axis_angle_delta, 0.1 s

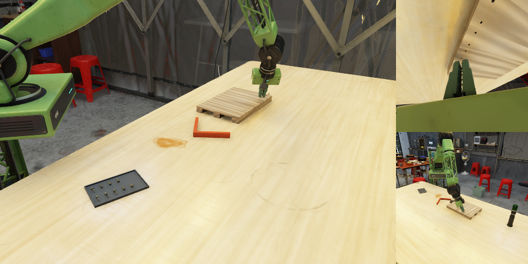R 936 270 45, 7 37 -92, -98 20 1, 5. Base. Camera 435 -903 506, 16 88 -45, 98 -18 0

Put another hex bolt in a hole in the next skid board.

position: 0.1 -0.2 -0.5; gripper: 0.0
base: 0.0 0.0 0.0
